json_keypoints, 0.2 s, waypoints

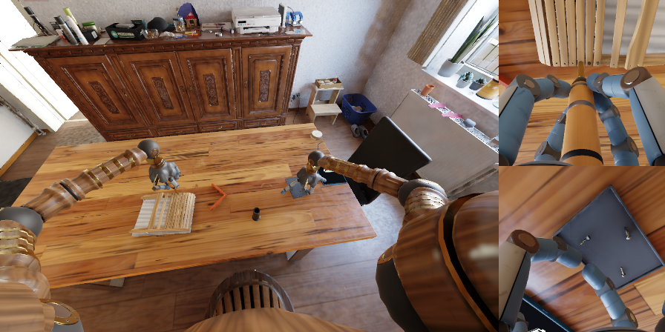R 627 -433 33, 0 -1 -100, 99 16 0, 9, tips 0 -14 163, 146 0 158, 0 14 163, -145 0 159. L 674 335 172, 1 1 -100, -64 77 0, 21, tips 0 22 178, 19 -13 176, -11 -19 177, -18 12 177. Base. Camera 107 -13 991, 61 -9 -79, -14 -99 0
{"right": {"points": [626.7, -431.4, 153.4, 612.2, -435.3, 33.5, 640.9, -430.7, 33.4], "thumb": [0.0, -14.3, 162.7], "index": [145.7, 0.0, 157.5], "middle": [0.3, 14.4, 162.9], "ring": [-144.6, -0.1, 158.9]}, "left": {"points": [673.2, 334.1, 292.0, 660.9, 350.6, 172.0, 687.2, 319.2, 172.0], "thumb": [0.0, 21.6, 178.3], "index": [19.2, -12.5, 176.3], "middle": [-11.4, -18.9, 176.8], "ring": [-17.5, 12.0, 176.6]}, "base": [0.0, 0.0, 0.000]}

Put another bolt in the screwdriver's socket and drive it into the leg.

{"right": {"points": [628.7, -430.1, 153.3, 613.9, -434.2, 33.4, 643.0, -429.6, 33.3], "thumb": [0.0, -14.4, 162.9], "index": [145.9, 0.0, 157.4], "middle": [0.3, 14.8, 163.3], "ring": [-146.5, -0.2, 157.6]}, "left": {"points": [673.6, 335.2, 296.4, 665.6, 345.5, 176.3, 682.9, 324.5, 176.4], "thumb": [0.0, 9.0, 172.2], "index": [4.9, 0.2, 168.9], "middle": [0.0, -2.8, 167.5], "ring": [-3.0, 1.2, 168.7]}, "base": [0.2, 0.0, 0.000]}
